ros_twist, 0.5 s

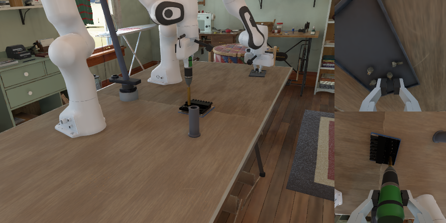R 380 -41 987, 0 0 -100, 14 -99 0, 35. L 517 721 779, 0 0 -100, -92 38 0, 11. Camera 875 -1063 1251, -47 79 -39, 87 49 -6

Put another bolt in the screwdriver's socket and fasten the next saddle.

right_twist: {linear: {x: 0.001, y: 0.000, z: 0.043}, angular: {x: 0.00, y: 0.00, z: 0.00}}
right_gripper: {position: 0.025}
left_twist: {linear: {x: -0.002, y: 0.000, z: -0.004}, angular: {x: 0.00, y: 0.00, z: 0.00}}
left_gripper: {position: 0.011}
